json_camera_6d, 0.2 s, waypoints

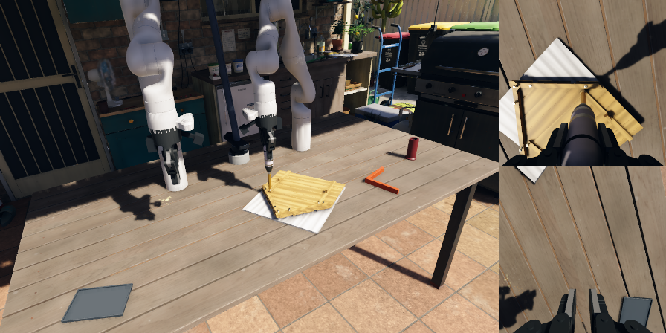R -211 23 836, 7 89 46, 16 45 -88, 14. L 66 -55 1073, 8 89 45, -23 -42 87, 32. Camera 641, -7 -88 -46
{"right": {"position": [-0.211, 0.023, 0.836], "rotation": [0.985, -0.133, 0.111, 0.159, 0.446, -0.881], "gripper": 0.014}, "left": {"position": [0.066, -0.055, 1.073], "rotation": [-0.969, 0.179, -0.172, -0.234, -0.425, 0.875], "gripper": 0.032}}

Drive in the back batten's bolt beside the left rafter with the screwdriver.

{"right": {"position": [-0.210, 0.023, 0.836], "rotation": [0.983, -0.149, 0.109, 0.165, 0.450, -0.878], "gripper": 0.014}, "left": {"position": [0.067, -0.050, 1.077], "rotation": [-0.969, 0.178, -0.173, -0.234, -0.424, 0.875], "gripper": 0.000}}
